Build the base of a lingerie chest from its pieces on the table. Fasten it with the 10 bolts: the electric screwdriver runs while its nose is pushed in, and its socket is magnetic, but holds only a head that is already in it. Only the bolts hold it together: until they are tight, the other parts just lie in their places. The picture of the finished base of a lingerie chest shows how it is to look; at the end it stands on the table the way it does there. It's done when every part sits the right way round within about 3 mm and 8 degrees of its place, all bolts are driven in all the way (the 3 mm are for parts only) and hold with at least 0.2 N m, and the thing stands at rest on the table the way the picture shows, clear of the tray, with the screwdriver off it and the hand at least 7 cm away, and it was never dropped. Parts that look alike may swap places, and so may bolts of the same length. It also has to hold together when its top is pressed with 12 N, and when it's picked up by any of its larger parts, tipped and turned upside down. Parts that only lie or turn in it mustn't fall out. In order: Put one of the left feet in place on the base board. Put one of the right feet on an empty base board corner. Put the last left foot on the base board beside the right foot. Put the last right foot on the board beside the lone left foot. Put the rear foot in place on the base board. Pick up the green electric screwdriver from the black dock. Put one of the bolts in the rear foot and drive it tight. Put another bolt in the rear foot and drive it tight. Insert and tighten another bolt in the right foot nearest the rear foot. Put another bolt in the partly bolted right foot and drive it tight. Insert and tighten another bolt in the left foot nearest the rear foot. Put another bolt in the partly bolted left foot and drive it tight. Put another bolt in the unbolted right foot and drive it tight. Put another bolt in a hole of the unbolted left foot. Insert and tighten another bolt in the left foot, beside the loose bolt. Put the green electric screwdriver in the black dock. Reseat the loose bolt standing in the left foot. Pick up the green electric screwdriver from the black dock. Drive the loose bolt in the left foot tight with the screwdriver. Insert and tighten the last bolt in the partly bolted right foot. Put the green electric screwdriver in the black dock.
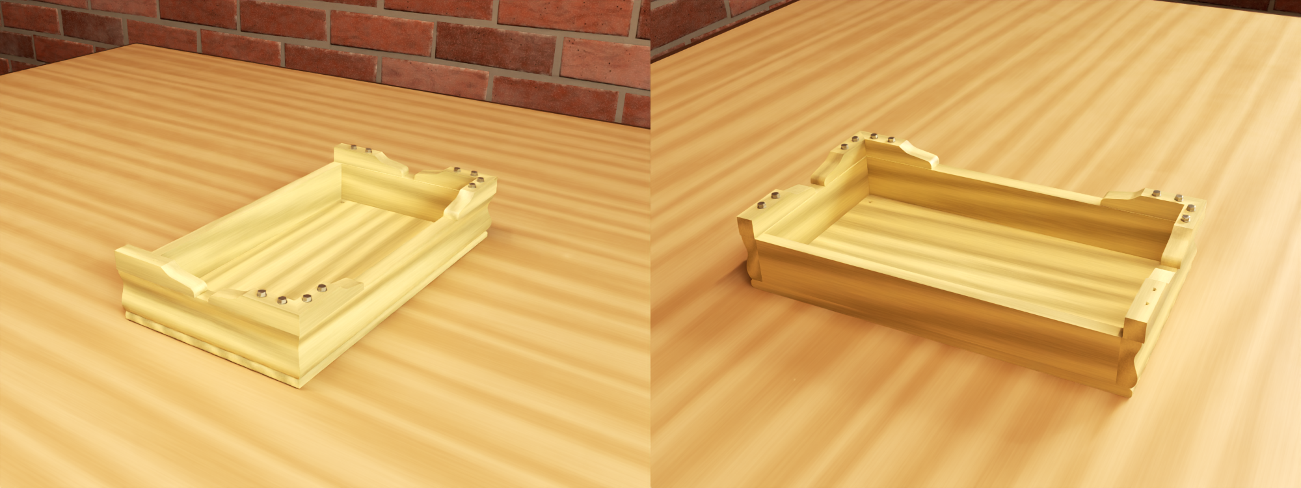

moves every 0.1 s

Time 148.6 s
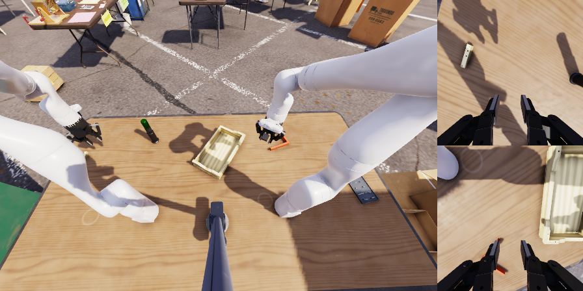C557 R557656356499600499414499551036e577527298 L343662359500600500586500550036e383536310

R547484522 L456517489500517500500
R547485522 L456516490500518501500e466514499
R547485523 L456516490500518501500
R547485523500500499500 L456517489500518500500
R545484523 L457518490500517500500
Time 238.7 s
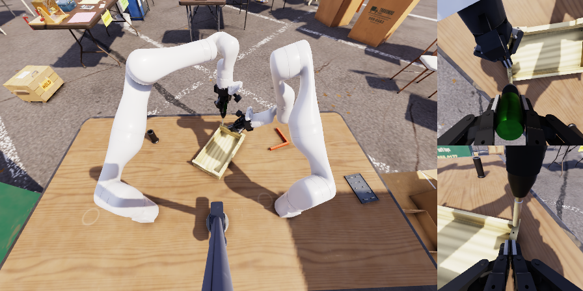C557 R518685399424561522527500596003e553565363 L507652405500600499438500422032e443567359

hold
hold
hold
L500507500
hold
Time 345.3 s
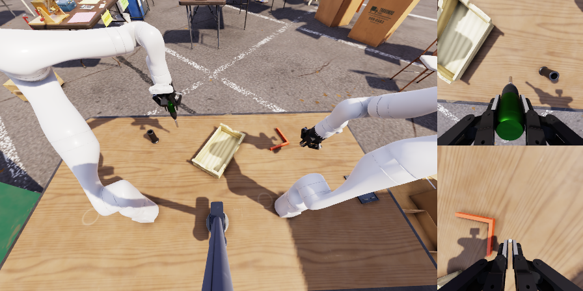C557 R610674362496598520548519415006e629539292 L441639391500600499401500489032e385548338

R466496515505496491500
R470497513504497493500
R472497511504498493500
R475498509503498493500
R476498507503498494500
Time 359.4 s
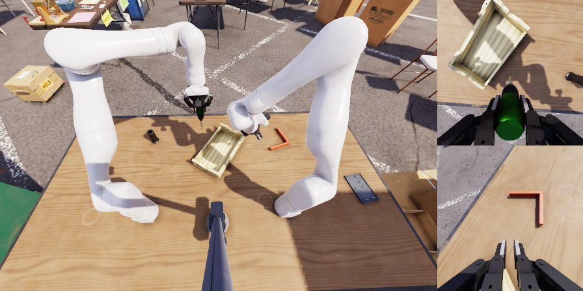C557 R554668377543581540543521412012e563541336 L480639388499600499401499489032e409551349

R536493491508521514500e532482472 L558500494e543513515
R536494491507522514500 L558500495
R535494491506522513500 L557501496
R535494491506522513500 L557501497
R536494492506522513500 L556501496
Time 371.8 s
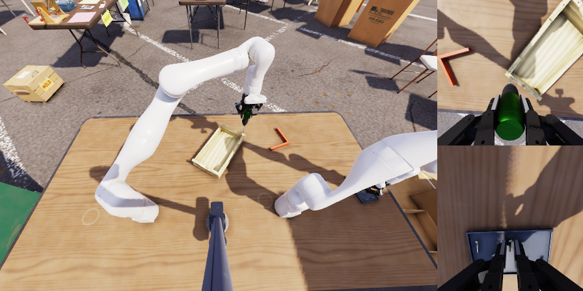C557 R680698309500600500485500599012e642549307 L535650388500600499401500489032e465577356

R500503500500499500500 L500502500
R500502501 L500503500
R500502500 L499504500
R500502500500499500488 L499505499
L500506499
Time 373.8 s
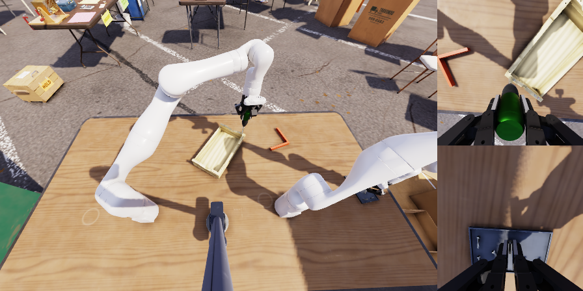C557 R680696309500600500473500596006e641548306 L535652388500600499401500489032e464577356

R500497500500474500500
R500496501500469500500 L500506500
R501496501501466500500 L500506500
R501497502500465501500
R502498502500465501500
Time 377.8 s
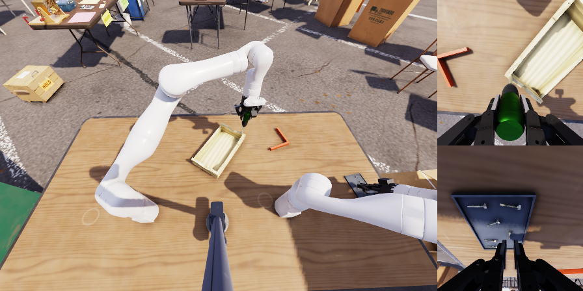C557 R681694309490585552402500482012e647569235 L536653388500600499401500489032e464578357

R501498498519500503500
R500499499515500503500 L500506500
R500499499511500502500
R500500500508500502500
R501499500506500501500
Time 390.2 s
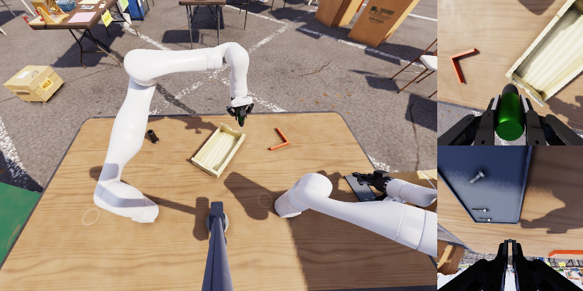C557 R674687323491578562402505480006e645572228 L528653388521598499403521489032e441570362

R480491532479492489500 L482503501499500485500
R480491532481491489500 L484503500500500486500
R480492532484490490500 L487502500499500489500
R479493535487488491500 L491500501499500492500
R477493538489487491500 L494496501499500494500
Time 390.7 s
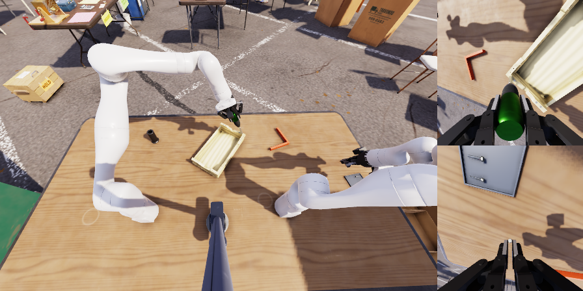C557 R665684339497592538408513462006e640547269 L521655389540592499409539488032e416567364

R476492541492486491500 L496493500
R474491542494486492500 L496493500
R474492542495485493500 L495491500
R474492542496485493500 L491485501500500499500
R475493541497485494500 L485480501500500500500
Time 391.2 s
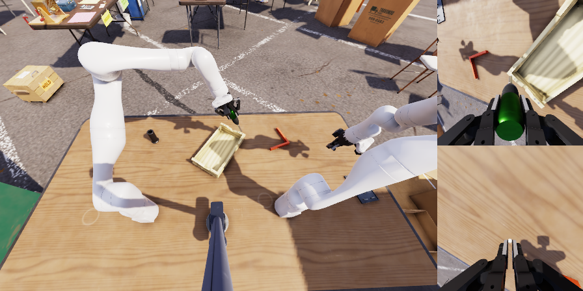C557 R651679363503596527426520436006e629540296 L518649389543590498410542488032e411566363

R474493542497485494500 L477478500500500502500
R474492542498485493500 L468480501500500504500
R471492540498485493500 L457484501500500507500
R469492537497485494500 L450490501500500509500
R464493534497485494500 L448493502500500510500
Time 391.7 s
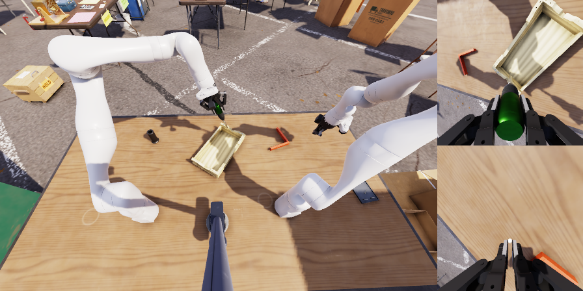C557 R637676382506597524446523419006e620538313 L500641389534594499407534489032e402559356

R460494528497485494500 L447498502500500510500e482492489
R456495522497485494500 L447499502500500510500
R454495516497485494500 L446499502500500510500
R452496510497485494500 L446498502500500510500
R450498503496485495500 L446499502500500511500
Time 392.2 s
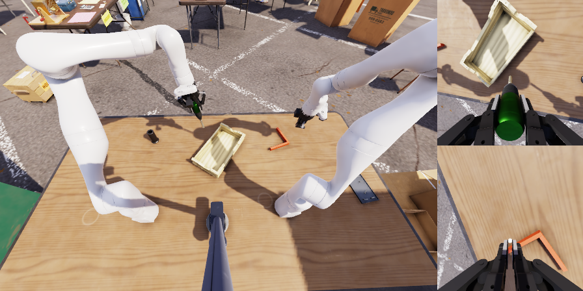C557 R612673393511597520476523406006e606537323 L469640390516599499402516489032e392554348

R450499498496485495500 L447499501500500511500
R450499495496485495500 L450499500500500510500
R450498493496485495500 L456499501500500508500
R451499492497485495500 L465498501500500506500
R451499492497485494500 L473498501500500504500
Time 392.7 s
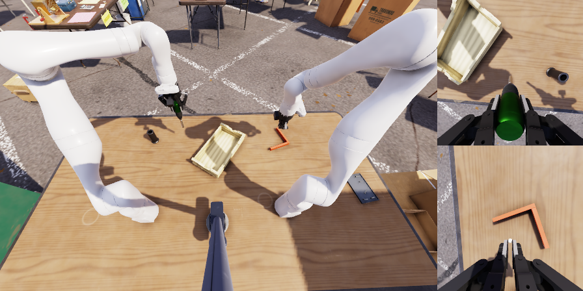C557 R586672390515597518505517402006e593536327 L446639391502600499401502489032e386550341

R451499492497485493500 L480499501500500502500
R450499492497485492500 L487499500500500501500
R451500493497485490500 L492500500
R452499493499486488500 L496499500
R454499494500487486500
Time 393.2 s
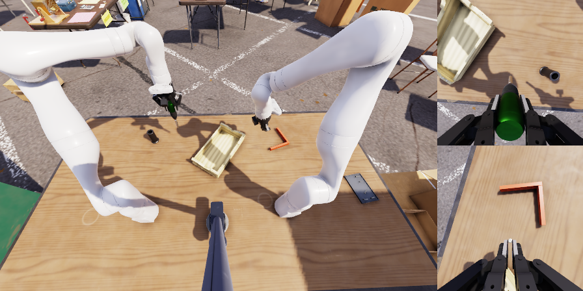C557 R560671386528594519533509406006e577537332 L441639391500600499401500489032e383550339

R455500494501488483500
R458500494501490483500
R461502494502493485500
R467504495502496488500
R471506495501498491500
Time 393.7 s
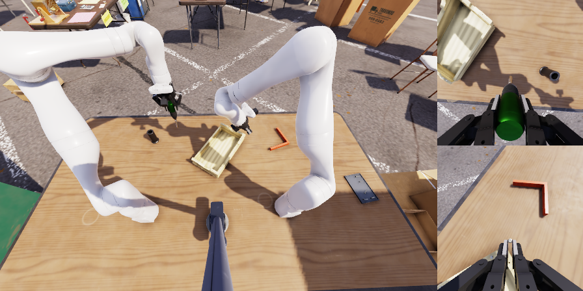C557 R540672383548584526547501412006e552546340 L441639391500600499401500489032e383550339

R477508496500499495500
R483510498500499498500
R490511499
R496510499
R499508500
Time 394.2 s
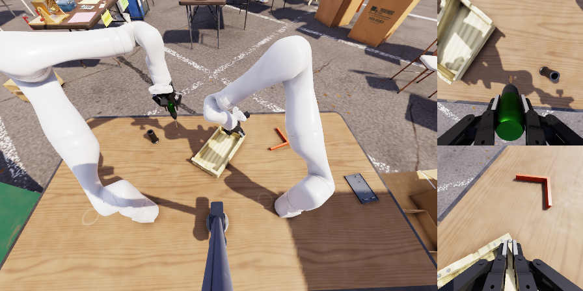C557 R533677382550582527547499412006e542552343 L441639391500600500401500489032e383550339

R500506500
R500504500
R501503500
R501502500
hold
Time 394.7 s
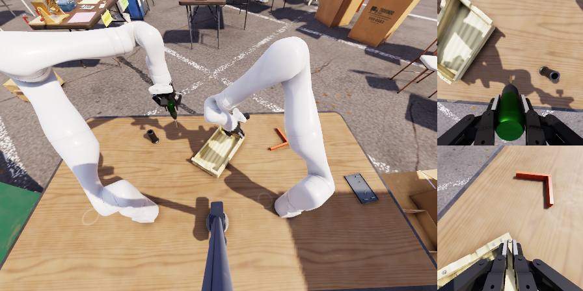C557 R533679383550582527547500412006e541553344 L441639391500600500401500489032e383550339

hold
R500500500
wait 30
R499501501
R499502501
R499502501
R499502500
R499502500
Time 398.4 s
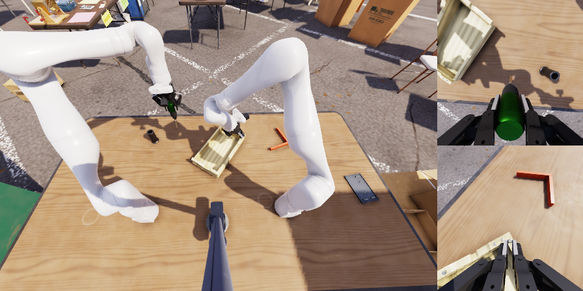C557 R533680383550582527547500412006e541553345 L441639391500600500401500489032e383550339

hold
R500501500
R500502500
hold
R500501500
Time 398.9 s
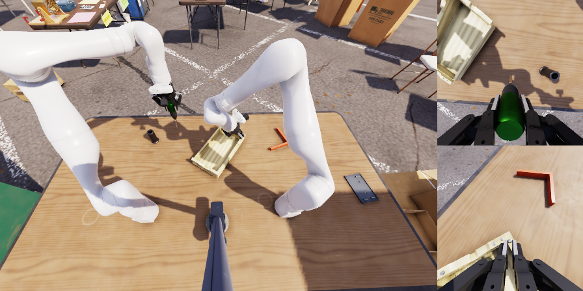C557 R533681383550582526547500412006e540554345 L441639391500600500401500489032e383550339

R500501500
hold
R500502500
hold
R500501500
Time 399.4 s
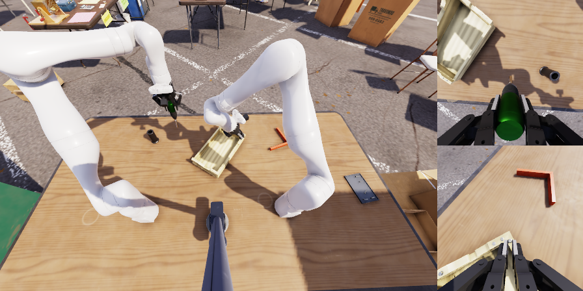C557 R533681383550582526547499412006e540554345 L441639391500600500401500489032e383550339

R500501500
hold
R500501500
hold
hold
hold
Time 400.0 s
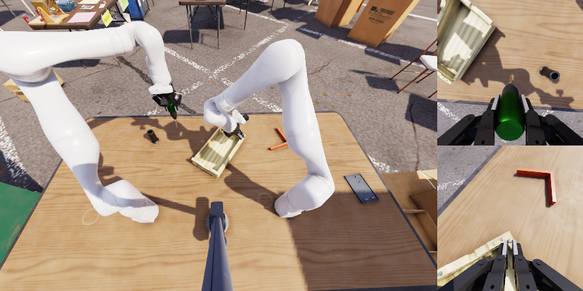C557 R533682383550582527547500412006e540555345 L441639391500600500401500489032e383550339

hold
hold
hold
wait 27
R500501500
R500503500
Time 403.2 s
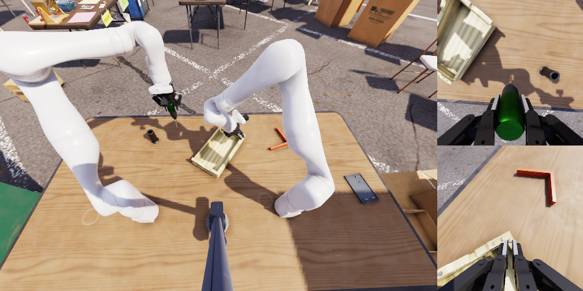C557 R533682383550582527547500412006e540555345 L441639391500600500401500489032e383550339

hold
R500503500500500500515
R500502500500500500506
R500501500
hold
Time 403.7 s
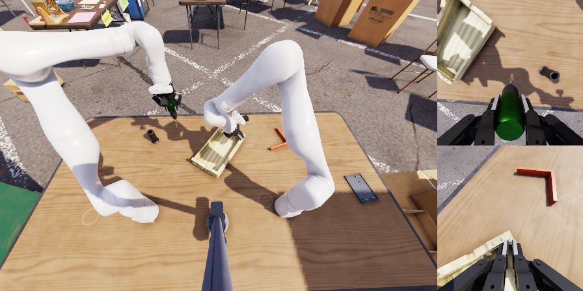C557 R533683383550582527547500412006e539555346 L441639391500600500401500489032e383550339

hold
hold
hold
R499497499 L503499501
R498494499 L506499502
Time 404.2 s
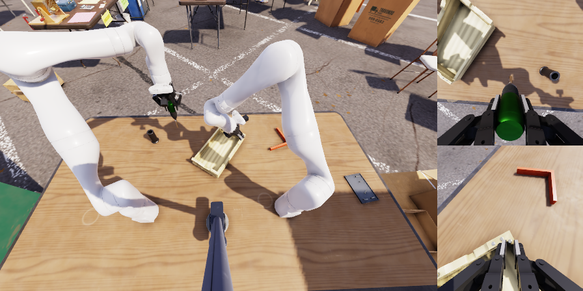C557 R533683383550582526547499412012e539555346 L441639391500600500401500489032e383550339

R496489498 L513499504
R496486497500499500500 L518499506
R495484496501493500500 L527498508e518507518
R496486495502487498495 L534498510
R496490490504481497500 L544498512
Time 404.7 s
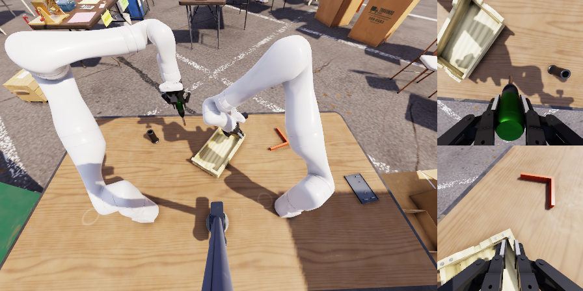C557 R531676381548582532556500417012e541550340 L453639395500600499401500489032e391553346

R496494486506477495500 L550497513
R496499486506478495500 L554498513
R498503488505481495500 L555497511
R501506491504486495500e487503494 L555498506
R499508493504489496500 L555497502
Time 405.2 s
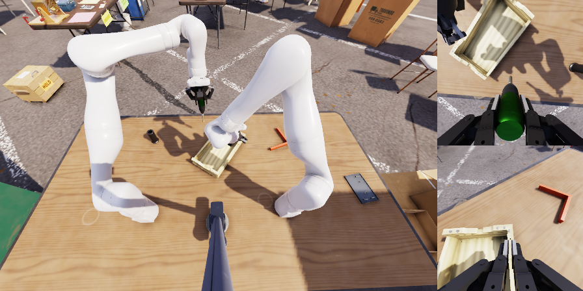C557 R529676375539574555581501441005e536548332 L480638400500600499401500489032e415560358

R500511496502493497500 L556498497
R501513498 L556497493
R501515499 L554497488e547513502
R499514499 L552497484
R500511500 L552498480
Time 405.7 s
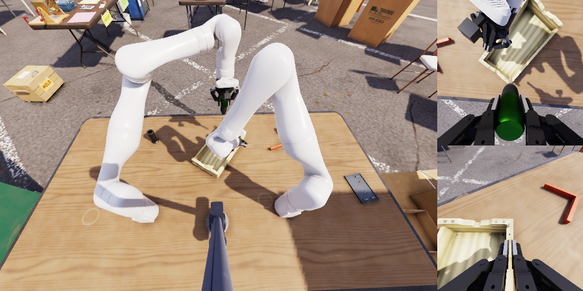C557 R529682374538572558584499446005e530553334 L509637396500600499401500489032e440566360

R499508500 L551499479
R500506500 L545502480
R500504500 L540505483
R501502500 L531509486
R500502500 L524513489
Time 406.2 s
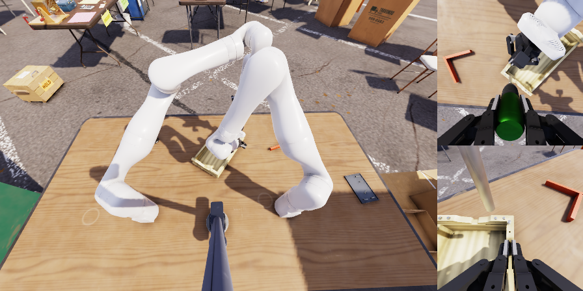C557 R529685374538572558584499446005e527555335 L532639386500600499401500489032e461572355

R500503500 L514515494
L508515497
R500503500 L503512500
L500509500
L499506500
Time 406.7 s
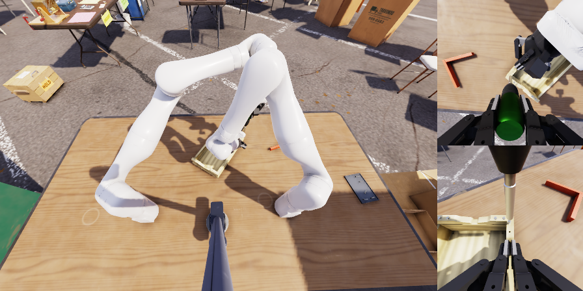C557 R529685374538572559584500446004e527555335 L536646384500600500401500489032e463575355

L499504500
L500502501
L500502500
hold
L500500500
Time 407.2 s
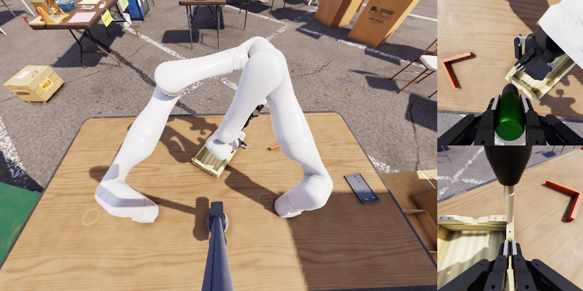C557 R529685374538572559584500446004e527555335 L536648384500600499401500489032e462575356

hold
hold
hold
hold
hold
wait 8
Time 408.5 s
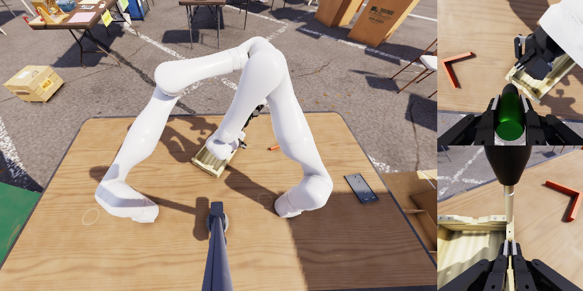C557 R529685374538572559584500446004e527555335 L536648384500600500401500489032e462575356

hold
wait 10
L501500500
L501501500
L501502500
R500503500 L501503500
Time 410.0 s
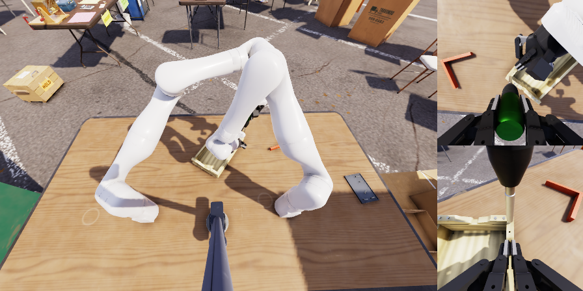C557 R529685374538572559584500446004e527555335 L536649384500600500401500489032e463575356

L501502501
L500502501
L500502500
L500502500
L500502500
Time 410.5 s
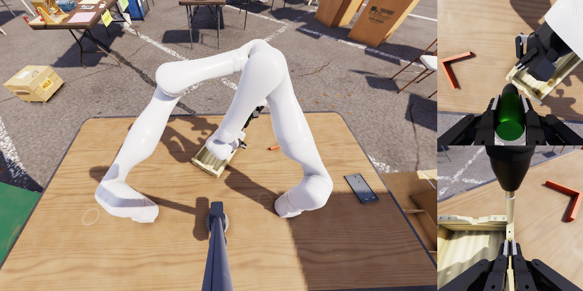C557 R529685374538572559584500446004e527555335 L536650384500600500401500489032e463576356

L500503500
L499504500
L499505499
L499506499
L500506499
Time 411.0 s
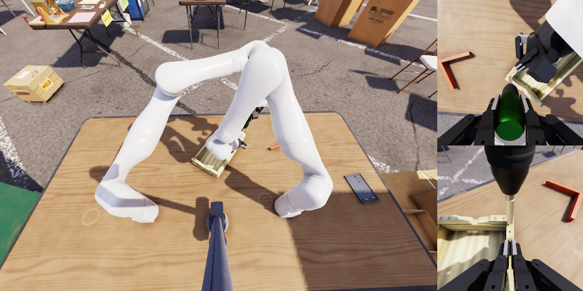C557 R529685374538572559584500446004e527555335 L536651384500600500401500489032e463576356

L501505499
L501506500
L502507500
L501506501
L500505501
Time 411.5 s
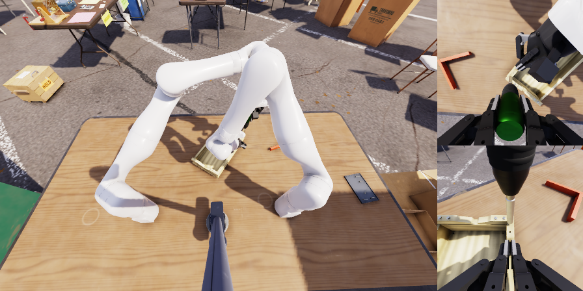C557 R529685374538572559584500446003e527555335 L536651384500600500401500489032e463576356

L500506501e497505505
hold
L499506500
hold
hold
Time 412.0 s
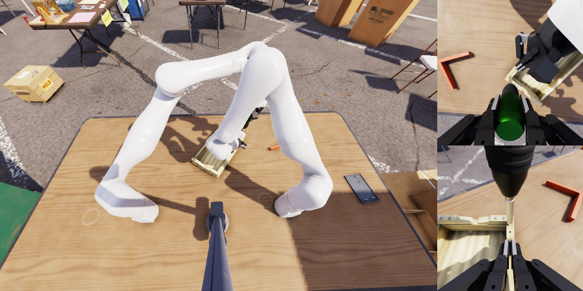C557 R529685374538572559584500446003e527555335 L536652384500600500401500489032e462577357

L500505499
L501506499
hold
hold
hold
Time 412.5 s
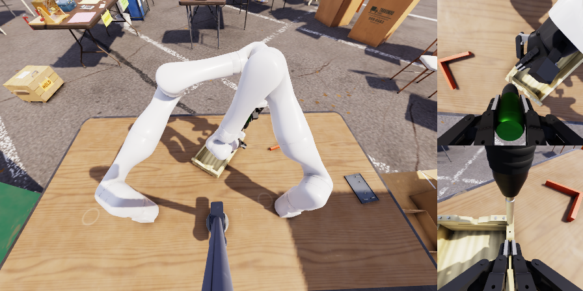C557 R529685374538572559584500446003e527555335 L536652384500600500401500489032e463577357

hold
hold
L501506500
hold
hold
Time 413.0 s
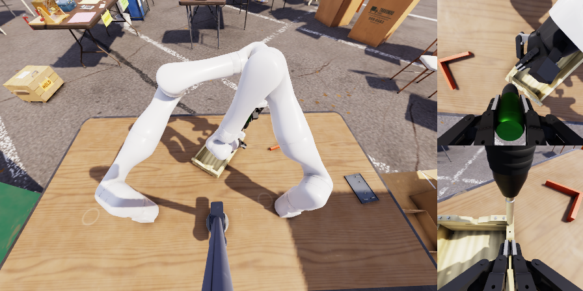C557 R529685374538572559584500446003e527555335 L536652384500600500401500489032e463577357

L500506499
hold
hold
hold
hold
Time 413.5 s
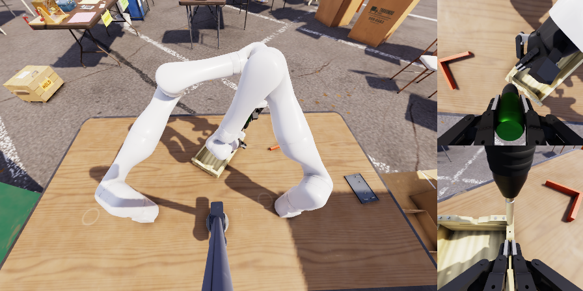C557 R529685374538572559584500446003e527555335 L536652384500600500401500489032e462577357

L501506500
hold
hold
L500506500
hold
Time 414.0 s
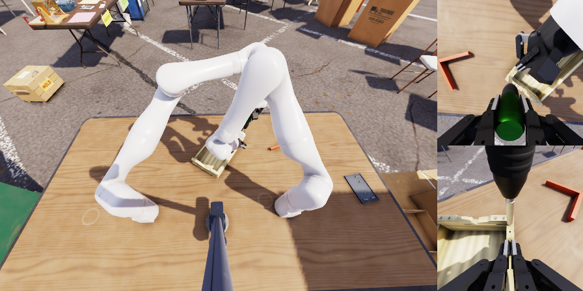C557 R529685374538572559584500446003e527555335 L536652384500600500401500489032e463577357

L500506500
hold
hold
hold
hold
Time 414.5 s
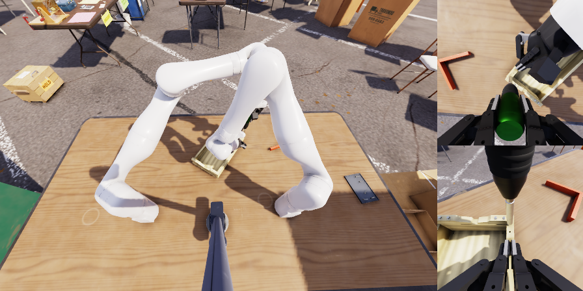C557 R529685374538572559584500446003e527555335 L536653384500600500401500489032e462577358

L500506500
hold
L500506500
L500506500
hold
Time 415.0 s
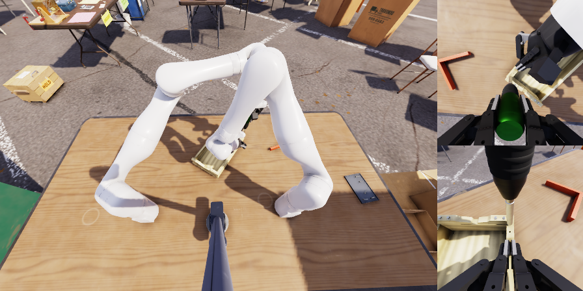C557 R529685374538572559584500446003e527555335 L536653384500600500401500489032e462577358

hold
hold
L500506500
hold
hold
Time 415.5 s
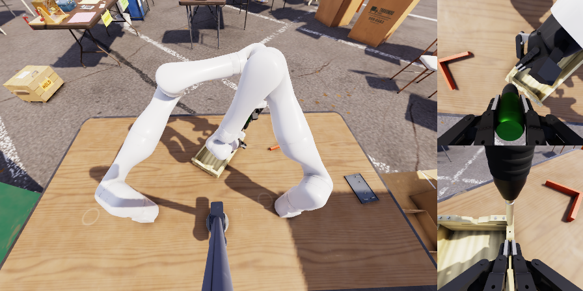C557 R529685374538572559584500446003e527555335 L536653384500600500401500489032e462577358

L500506500
hold
hold
L501506499
hold
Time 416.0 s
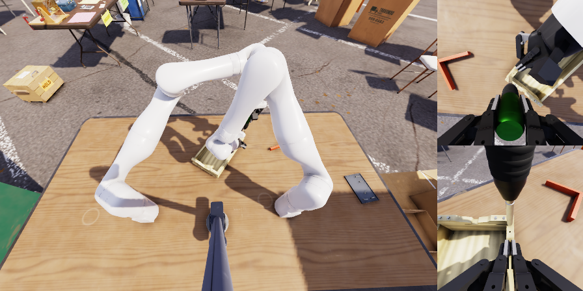C557 R529685374538572559584500446003e527555335 L536653384500600500401500489032e462577358

L500506500
L500506500
hold
hold
hold
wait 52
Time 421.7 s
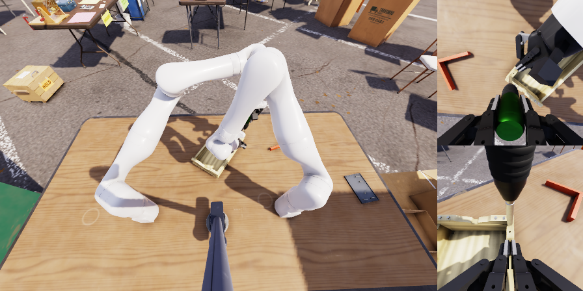C557 R529685374538572559584500446003e527555335 L536653384500600500401500489032e462577358

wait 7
L500505500
L500503500
L500500500
L500497500
L501495499
L501492499
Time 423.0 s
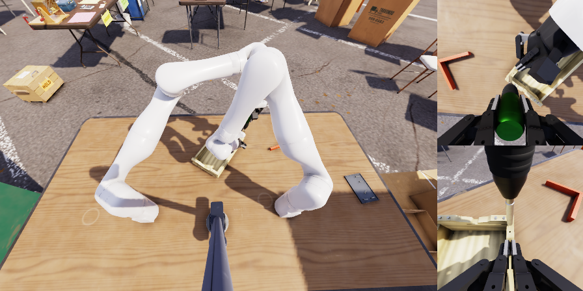C557 R529685374538572559584500446003e527555335 L536652384500600500401500489032e462577357

L501488499
R500500500 L500486500
R500496500 L499490501
R500493500 L498487501
R499490499 L496480502
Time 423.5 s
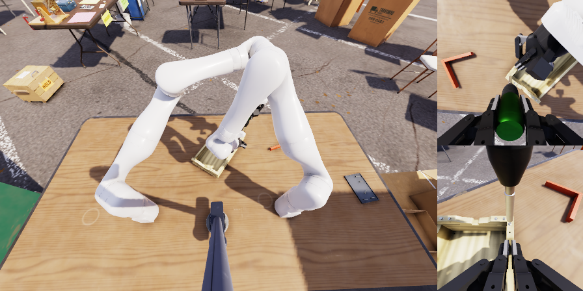C557 R529684374538572559584500446005e528554334 L536647384500600499401500489032e463576356

R499486497 L486477507
R502480497500501501508 L475480512
R512475498501502502500 L462485518
R524474498501504503500 L456490519
R533476500502508507500 L452495521
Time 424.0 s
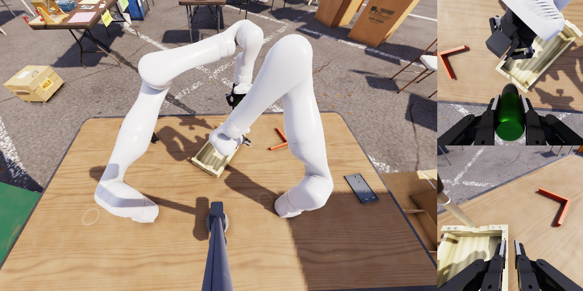C557 R534673372537572558583502444012e538545329 L522638391501600500401501489032e451569357

R539479502503512511500 L451498521e456492510
R540482503504516514500 L450500520
R538484502504518515500 L449501517
R536486502504518516500 L449500512
R537488502504519516500 L448500507
